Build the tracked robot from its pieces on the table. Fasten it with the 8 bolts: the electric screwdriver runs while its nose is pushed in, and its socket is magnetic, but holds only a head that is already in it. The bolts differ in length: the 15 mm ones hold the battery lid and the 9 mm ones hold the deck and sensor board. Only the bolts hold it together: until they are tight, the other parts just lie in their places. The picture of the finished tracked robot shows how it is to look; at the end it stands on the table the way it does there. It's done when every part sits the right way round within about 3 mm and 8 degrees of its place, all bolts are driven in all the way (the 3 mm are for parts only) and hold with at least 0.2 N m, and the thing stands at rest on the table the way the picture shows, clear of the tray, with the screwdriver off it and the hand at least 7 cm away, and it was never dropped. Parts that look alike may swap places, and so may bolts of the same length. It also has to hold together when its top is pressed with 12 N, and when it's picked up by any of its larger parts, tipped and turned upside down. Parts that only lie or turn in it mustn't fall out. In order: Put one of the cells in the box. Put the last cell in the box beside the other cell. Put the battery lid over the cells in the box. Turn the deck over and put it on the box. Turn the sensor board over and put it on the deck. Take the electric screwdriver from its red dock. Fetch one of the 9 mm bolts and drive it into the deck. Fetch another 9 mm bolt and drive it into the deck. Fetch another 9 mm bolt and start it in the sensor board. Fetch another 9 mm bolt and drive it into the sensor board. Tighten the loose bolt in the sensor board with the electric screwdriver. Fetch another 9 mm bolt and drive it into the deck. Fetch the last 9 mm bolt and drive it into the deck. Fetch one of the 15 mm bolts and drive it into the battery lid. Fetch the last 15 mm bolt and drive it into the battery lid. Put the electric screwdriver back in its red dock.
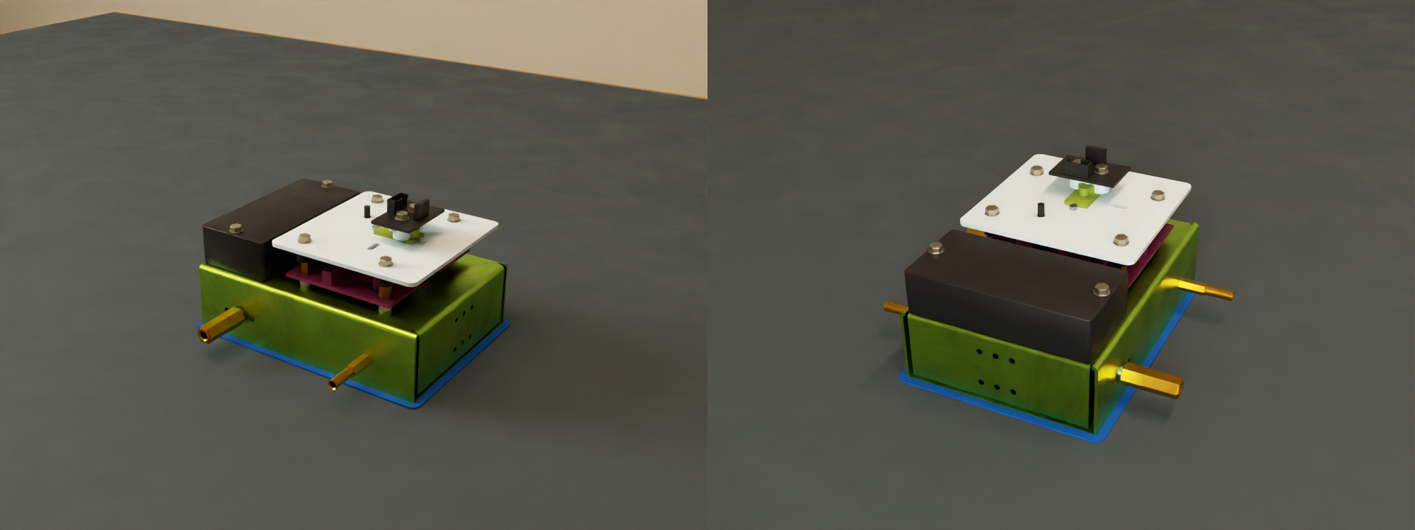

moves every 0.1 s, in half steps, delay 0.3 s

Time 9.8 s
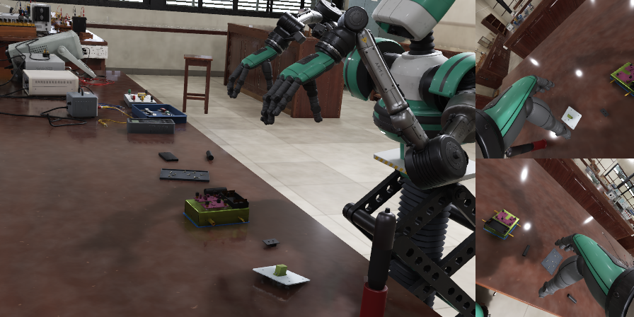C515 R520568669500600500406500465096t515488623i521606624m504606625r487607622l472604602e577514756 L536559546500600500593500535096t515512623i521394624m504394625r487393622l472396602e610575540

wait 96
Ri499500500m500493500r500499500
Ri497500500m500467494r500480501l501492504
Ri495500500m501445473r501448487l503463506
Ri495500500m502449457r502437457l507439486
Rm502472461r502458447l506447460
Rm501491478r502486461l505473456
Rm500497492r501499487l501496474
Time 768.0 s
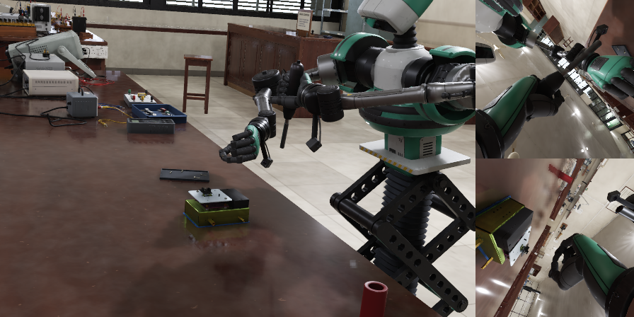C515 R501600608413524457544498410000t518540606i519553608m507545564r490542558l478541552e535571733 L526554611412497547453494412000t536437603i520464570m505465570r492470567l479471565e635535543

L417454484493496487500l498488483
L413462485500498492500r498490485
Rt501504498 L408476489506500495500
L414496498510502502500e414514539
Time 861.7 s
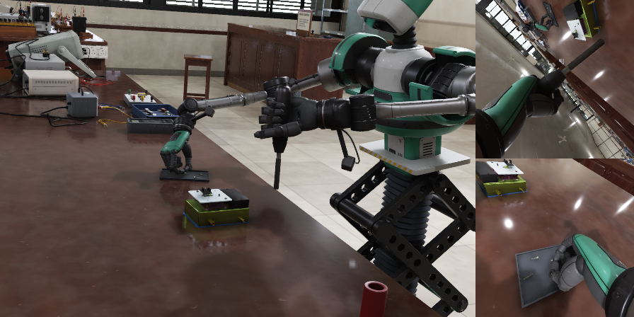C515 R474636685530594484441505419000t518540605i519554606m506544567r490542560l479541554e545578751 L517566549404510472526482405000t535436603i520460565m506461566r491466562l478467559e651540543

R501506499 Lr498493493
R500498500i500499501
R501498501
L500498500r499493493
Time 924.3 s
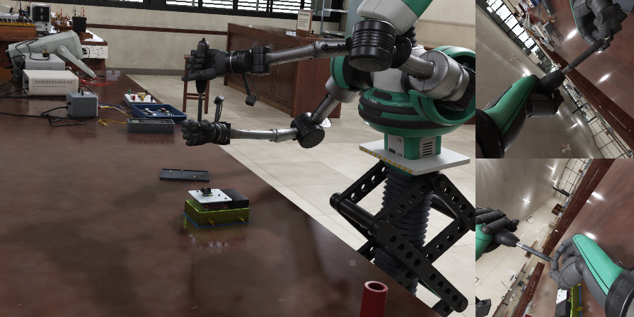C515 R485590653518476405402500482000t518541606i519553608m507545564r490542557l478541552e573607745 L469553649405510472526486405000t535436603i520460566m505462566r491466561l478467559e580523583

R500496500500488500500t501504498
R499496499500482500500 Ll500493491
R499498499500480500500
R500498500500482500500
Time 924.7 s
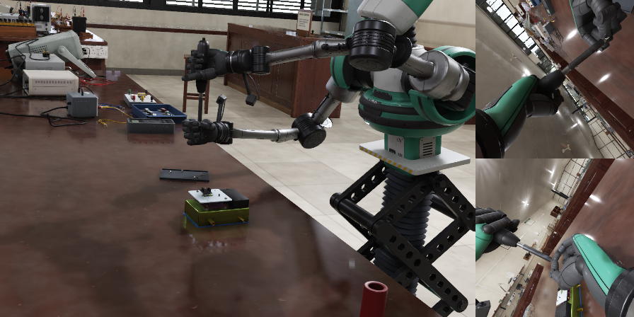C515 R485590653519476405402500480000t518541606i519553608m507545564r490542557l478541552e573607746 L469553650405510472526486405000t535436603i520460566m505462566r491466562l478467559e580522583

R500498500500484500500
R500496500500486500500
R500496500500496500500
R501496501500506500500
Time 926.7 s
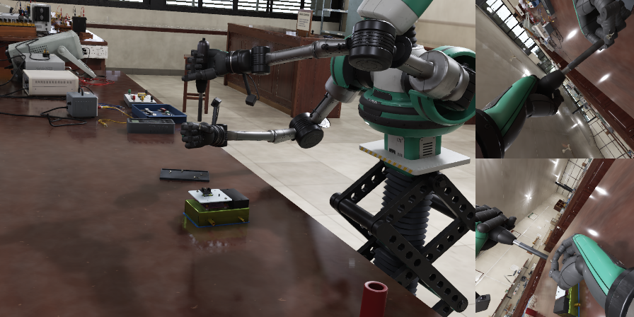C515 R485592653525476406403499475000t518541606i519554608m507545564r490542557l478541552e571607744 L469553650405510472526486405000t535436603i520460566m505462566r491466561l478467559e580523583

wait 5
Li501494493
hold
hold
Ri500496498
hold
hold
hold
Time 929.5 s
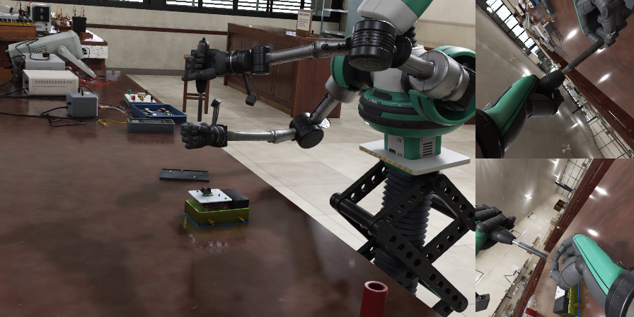C515 R485592653525476406403499475000t518541606i519553608m507545564r490542557l478541552e571607744 L469553650405510472526486405000t535436603i520460566m505462566r491466561l478467559e580523583

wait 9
R500498500500494500500t501504498
R499498501500486500500
R499498501500478500500
R499498499500474500500 Lr499493492
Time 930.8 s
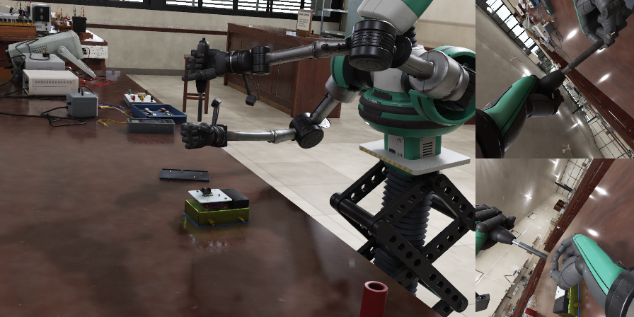C515 R485592653525476406403499474000t518541606i519553608m507545564r490542557l478541552e571607744 L469553650405510472526486405000t535436603i520460566m505462566r491466561l478467559e580523583

R499498499500472500500
R500498500500472500500
R500498500500472500500
R499498499501472499500 Li501494493
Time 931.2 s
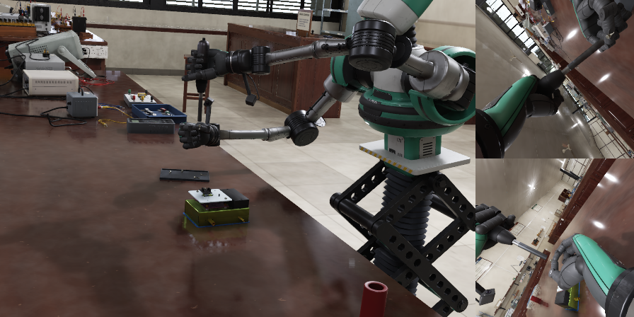C515 R485592654538476411408499461000t518541606i519553608m507545564r490542557l478541552e566604742 L469553650405510472526486405000t535436603i520460566m505462566r490466561l478467559e580523583

R499498499503474500500 Lr499493493
R500498500501476501500
R500498500500482500500
R500498500500492500500
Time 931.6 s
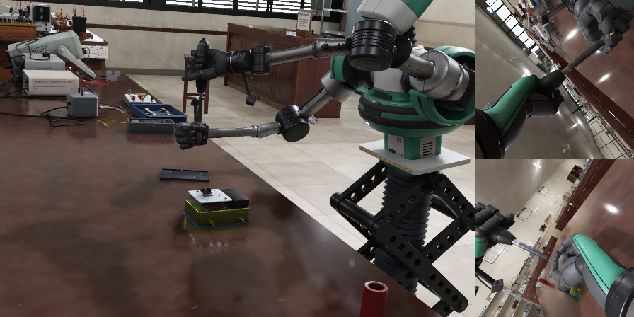C515 R485592654555475420418500443000t518541606i519553608m507545564r490542557l478541552e557600737 L469553650405510472526486405000t535436603i520460566m505462566r490466561l478467559e580523583

hold
hold
hold
hold
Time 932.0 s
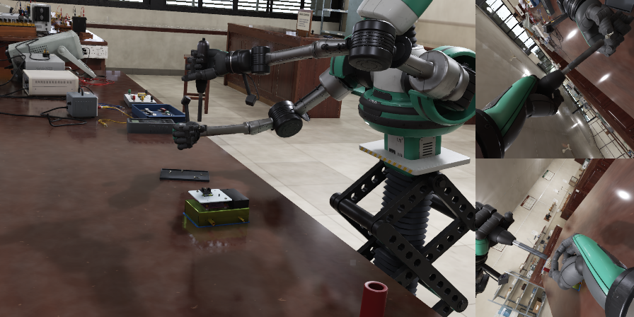C515 R485592654565475428425500433000t518541606i519553608m507545564r490542557l478541552e551596733 L469553649405510472526486405000t535436603i520460566m505462566r490466561l478467559e580523583

Ll499493491
hold
hold
Ll500493491
hold
hold
Li500494493
hold
hold
Ll501493490
hold
hold
Rt502503498 Lm499493493
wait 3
Rt500504498 Ll500493491
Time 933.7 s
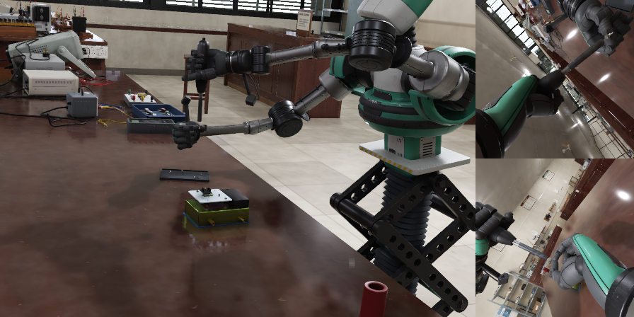C515 R485592654564476427425500434000t519541606i519553608m507545564r490542557l478541552e551596733 L469553650405510472526486405000t535436603i520460566m505462566r490466561l478467559e580523583

hold
Lr500492494
Lm500493492
hold
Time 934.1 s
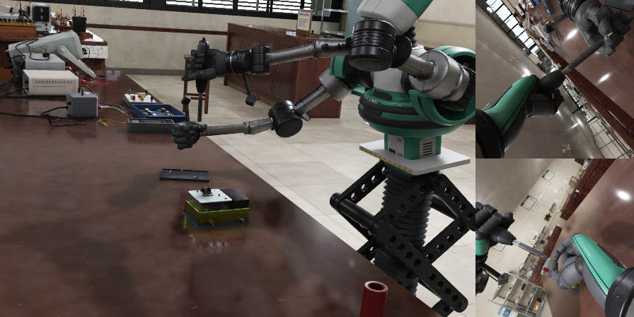C515 R485592654564476427425500434000t519541606i519553608m507545564r490542557l478541552e551596733 L469553650405510472526486405000t535436603i520460566m505462566r490466561l478467559e580523583

hold
Lr499493493
Li501494493
hold
hold
Lm500493492
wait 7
R501498499500498500500
R501496499500496500500
R501494499500496500500 Lr499493492
R501494499500496500500 Li500494493
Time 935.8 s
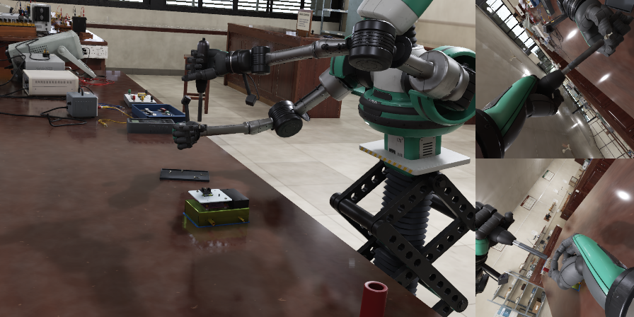C515 R486592654564476428425500434000t519541606i519553608m507545564r490542557l478541552e551596733 L469553650405510472526486405000t535436603i520460566m505462566r491465562l478467559e580523583

R501494499
R500492500i500497499
R500492500500504500500
R503494500500510500500e513508523
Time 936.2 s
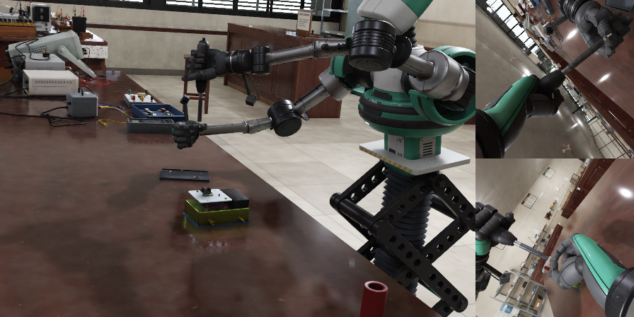C515 R486591654567476429427500431000t519541606i519553608m507545564r490542557l478541552e550595732 L469553650405510472526486405000t535436603i520460566m505462566r491466561l478467559e580523583

R504494502500514500500t500504497 Lr499493493
R503494503500514500500
R501494501
R501496499499498501500
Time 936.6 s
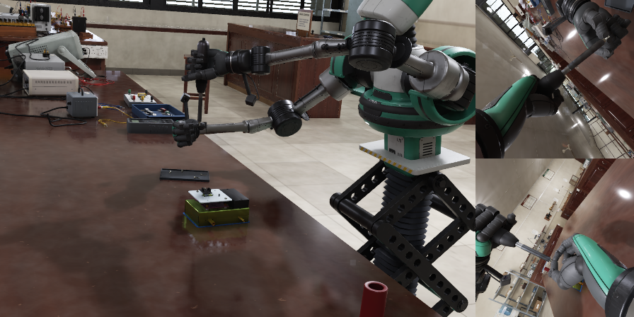C515 R486590654564476427425500434000t519541606i519553608m507545564r490542557l478541552e551596734 L469553649405510472526486405000t535436603i520460566m505462566r491466561l478467559e580523583

R500496497499490501500
R500496497500484500500
R499498499500482500500
R500498500500480500500
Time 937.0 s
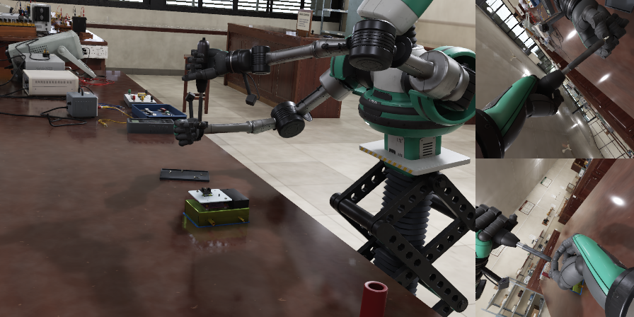C515 R486590654561476424422500438000t518541606i519553608m507545564r490542557l478541552e553597737 L469553650405510472526486405000t535436603i520460566m505462566r490466561l478467559e580522583

R501498499501482501500
R501498499501484501500
R501496499
R503496500500502500500 Li501494493
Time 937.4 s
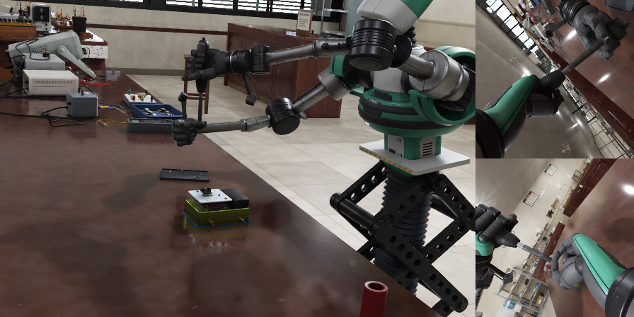C515 R486589654570475433430500428000t518541606i519553608m507545564r490542557l478541552e548593731 L469553650405510472526486405000t535436603i520460566m505462566r490466561l478467559e580522583

R503496500500512500500
R501496501500518500500
R501496501500518500500
R501498501500514500500
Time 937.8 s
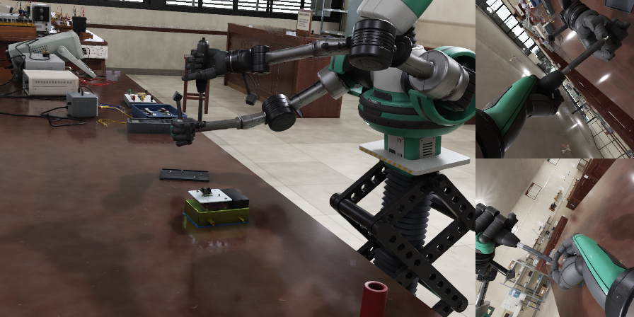C515 R486589654573476436434500425000t518541606i519553608m507545564r490542557l478541552e547592730 L469553649405511472526486405000t535436603i520460566m505462566r490466561l478467559e580522583

R501498501
R501500499500498500500
R501504499500494500500
R500508500
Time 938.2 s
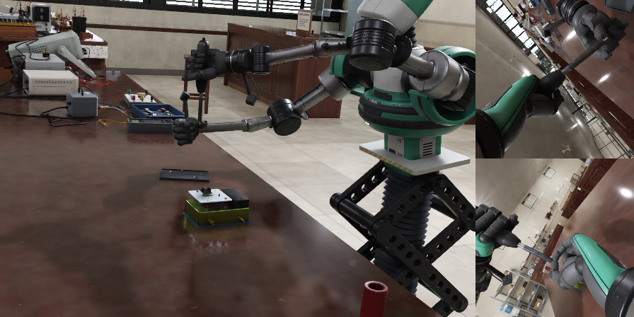C515 R486589654566476429426500432000t518541606i519553608m507545564r490542557l478541552e551595734 L469553650405511472526486405000t535436603i520460566m505462566r490466561l478467559e580522583

R500510500
R500512500
R500508500t500504498
R500506500i501496498
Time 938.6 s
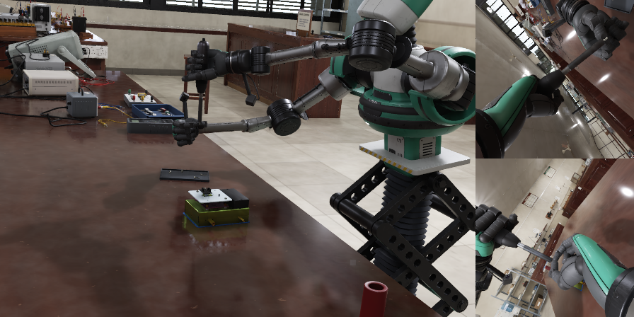C515 R486590654567475430428500431000t518540606i519553608m507545564r490542557l478541552e550595732 L469554650405510472526486405000t535436603i520460566m505462566r490466561l478467559e580523583

R501504501
R501496499 Ll500494490
Rt500503499
R500496500
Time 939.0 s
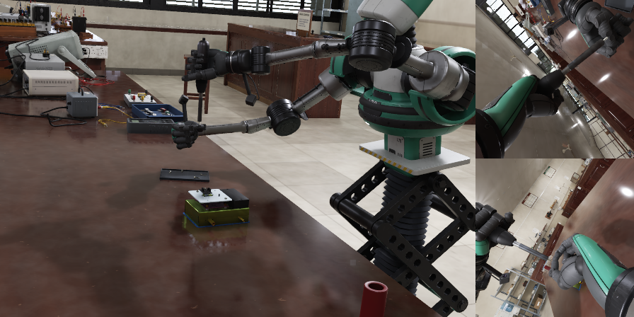C515 R485592654567476430428500431000t518542605i519552608m507545564r490542557l478541552e550595731 L469553650405510472526486405000t535436603i520460566m505462566r490466561l478467559e580523583

hold
hold
Li500494493
hold
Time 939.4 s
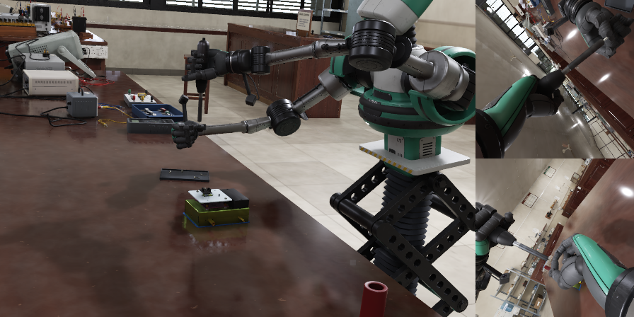C515 R485592654567476430428500431000t518542605i519552608m507545564r490542557l478541552e550595731 L469553650405510472526486405000t535436603i520460566m505462566r490466561l478468558e580523583

hold
Ll500493491
hold
Lr500492494
hold
hold
hold
Lr499493493l501493490
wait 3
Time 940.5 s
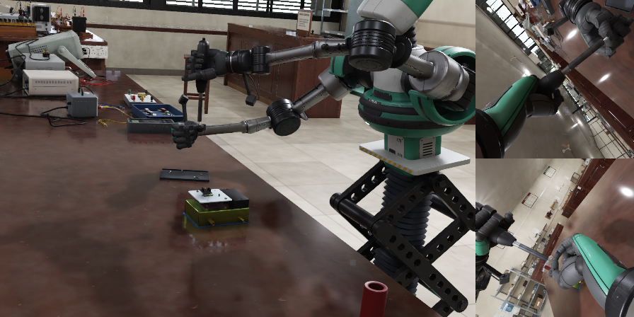C515 R485592654567476430428500431000t518542605i519552608m507545564r490542557l478541552e550595731 L469553650405510472526486405000t535436603i520460566m505462566r491465562l478467559e580523583

hold
hold
hold
hold
Lr499493493l500493491
hold
hold
hold
hold
Lm500493493
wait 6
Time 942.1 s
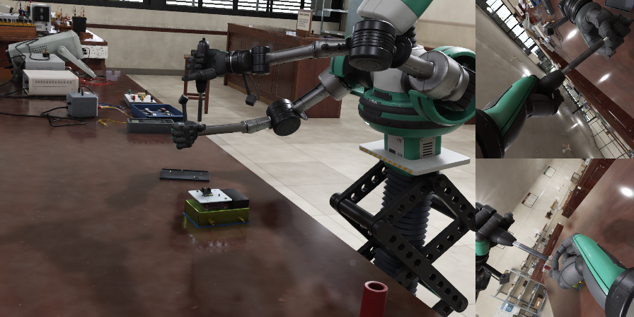C515 R485592654567476430428500431000t518542605i519552608m507545564r490542557l478541552e550595731 L469553650405510472526486405000t535436603i520460566m506462566r491465562l478467559e580523583

hold
hold
hold
hold
Li501494493m500493492
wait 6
Lr499493492
R500500503 L503494500
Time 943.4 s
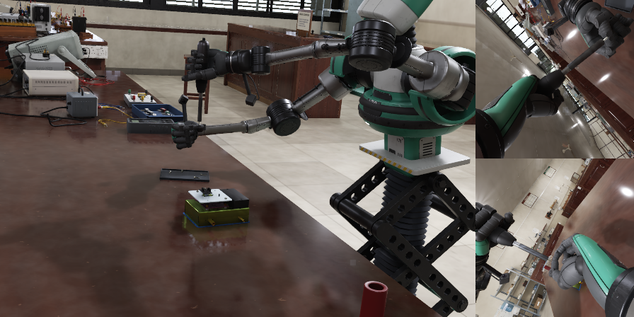C515 R485592654567476430428500431000t518542605i519552608m507545564r490542557l478541552e550595731 L469553650405510472526486405000t535436603i520460566m506462566r491465562l478467559e580523583

R491506511t500500499i500499499m500499502r500499502l500500502 L503482500
R481512520t499498500i499502499m500500506r500500504l501499505 L502472496
R476518527504502502500t499491502i498509500m499501507r500499504l500499504 L504476480
R478522532510504505500t500490502i499509500m499500505 L507492461r499493493l499494491
R483520535521508508500t500492501m500500502r500500502l500500502 L512514437
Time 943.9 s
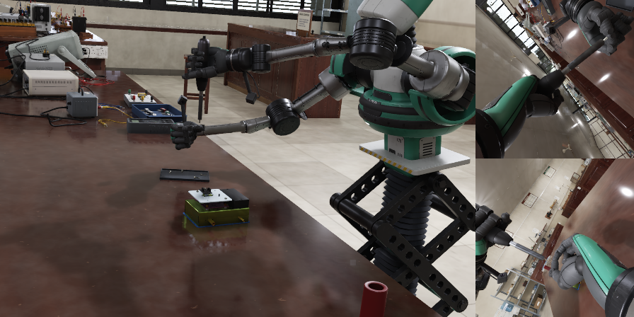C515 R484593655567476430427500431000t518542605i519552608m507544565r490542559l478541553e549594731 L469551649404510472526486405000t535436603i520460566m506462566r490466561l478467559e581522583

R489516532528510510500t500500499i500500501m500500502r500500502 L516530423
R495516530532512511500i500498500m500500502 L516536417l500493491
R498514527532512514500t500502500r500500502l500500502 L516536417
R498514527532512514500m500499501 L515536416
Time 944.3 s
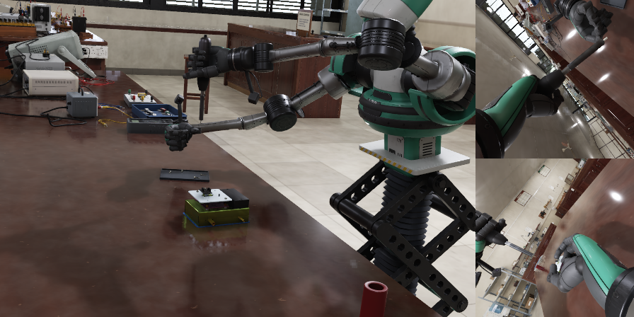C515 R479597662564486425425504434006t518532607i518561608m506545572r490542562l478540557e547591732 L471552639405510472526486405000t535436603i520460566m506462566r490466561l477468559e584521578

R496514525533512513500m500499501r500500501 L513536414i500493493l501493491e539538451
R495514524533512513500r500499501l501499501 L513538414m499493493e540540455
R496512525532512511500 L515536416501500501500e541542459
R498514524532512511500e511476553 L515538416
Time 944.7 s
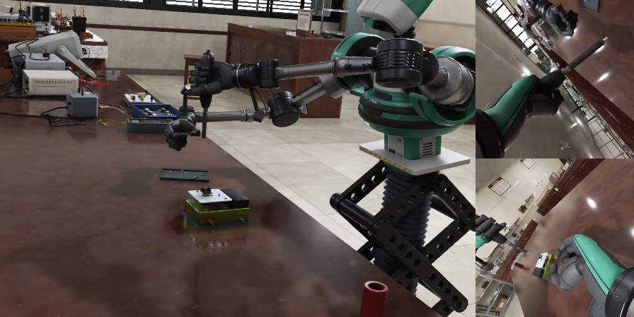C515 R478602667558510419419512443002t518534606i518559608m506544573r490542565l478540559e550590743 L474560622404510472526486405000t535436603i520460566m506462566r490466561l478467559e591530565

R498514524532512514500 L513534417
R498514524532512514500 L513534423
R496512525533512513500 L512526434
R498514524533512513500 L514530457l500493490
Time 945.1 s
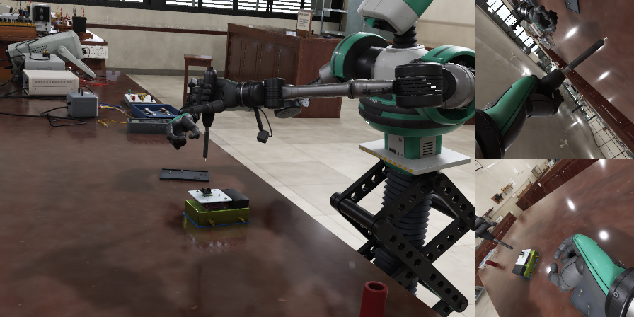C515 R477606672549534420413517454002t518535607i518559608m506544574r490541566l479539560e552585754 L477568603404509472526486405000t535436603i520460566m505462566r490466561l478467559e600539555

R498512521532512511500 L512530478
R498514521532512511500 L507530490
R498514521533512513500 L504526496
R498514521533512513500 L503514497
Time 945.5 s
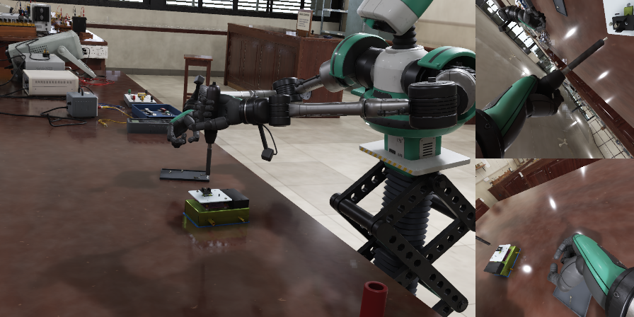C515 R476611678536560428407518468002t518535607i518559608m506544574r490541566l479539560e554578763 L480576591404509472526486404000t535436603i520460566m505462566r490466561l478467559e608549550

R499516523533512513500 Lm500493492
R501516521532512514500
R499516520532512514500
R498516518532512511500
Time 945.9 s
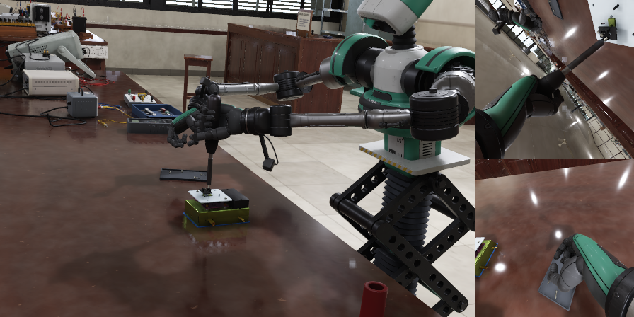C515 R474615683526576441404517479002t518535607i518559608m506544574r490541566l479539560e555573767 L480579590404509472526486405000t535436603i520460566m505462566r490466561l478467559e609553550

R496516520532512511500
R498516521533512513500
R499518520533512513500 L501498501m500493493
R499516520533512513500
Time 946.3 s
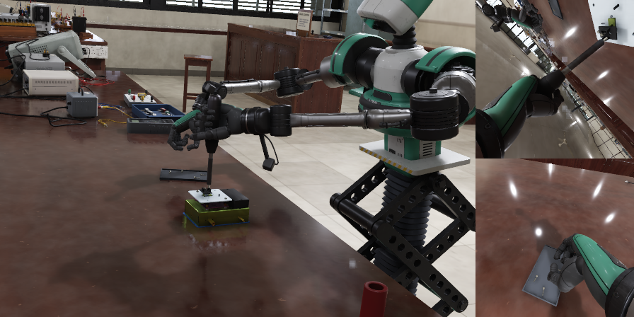C515 R473619688512591461401510493002t518535607i518559608m506544574r490541566l479539560e554571768 L480579590404509472526486405000t535436603i520460566m505462566r490466561l478467559e609553550

R498520518533512513500 Li501494493
R497528517529510511500e491508484 Lr500492494l500493491
R497536514524508508500
R500536508514506506500
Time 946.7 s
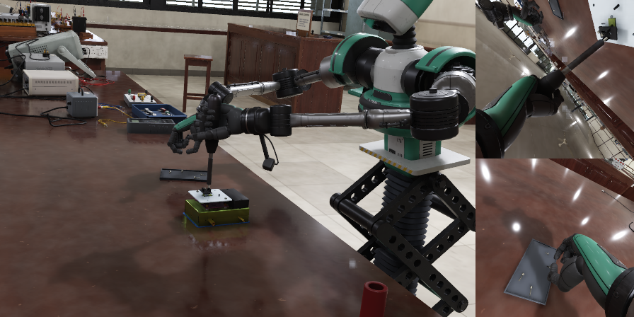C515 R473623693502598481400503502002t518535607i518559608m506544574r490541566l479539560e553572767 L480579590404509472526486405000t535436603i520460566m505462566r490466561l478467559e609553550

R503532503506502503500
Lr499493493
R503504500
R501500499
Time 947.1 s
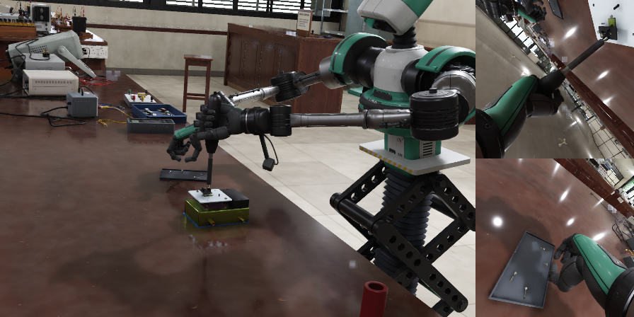C515 R472630696496600495400497508002t518535607i518559608m506544574r490541566l479539560e552574763 L480579590404509472526486405000t535436603i520460566m505462566r491465562l478467559e609553550

hold
hold
Lr499493493
hold
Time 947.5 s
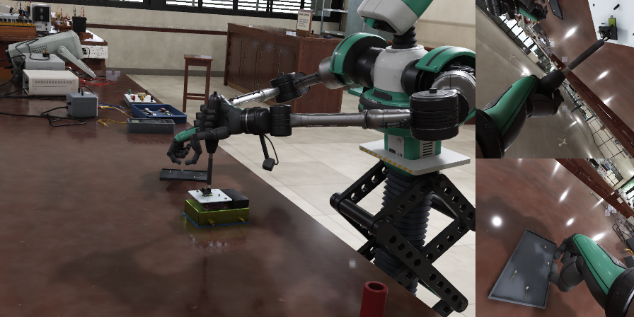C515 R472632696496600495400497507002t518535607i518559608m506544574r490541566l479539560e552575763 L480579590404509472526486405000t535436603i520460566m505462566r491465562l478467559e609553550

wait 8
Ll500493490
hold
hold
hold
hold
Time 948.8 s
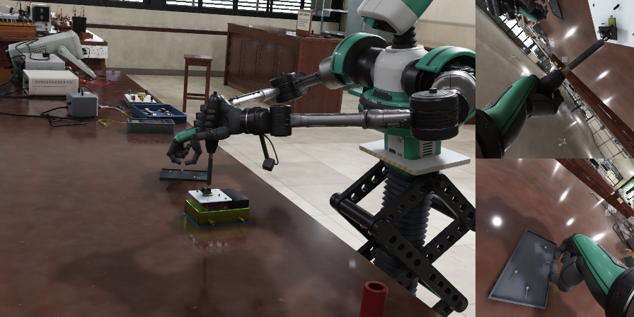C515 R472632696496600495400497507002t518535607i518559608m506544574r490541566l479539560e552575763 L480579590404509472526486405000t535436603i520460566m505462566r491466561l478467559e609553550

hold
hold
hold
hold
Li500494493
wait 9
Ll501493490
hold
hold
hold
hold
hold
hold
hold
Ll500493491
hold
hold
hold
hold
Li501494493
hold
hold
hold
hold
hold
hold
hold
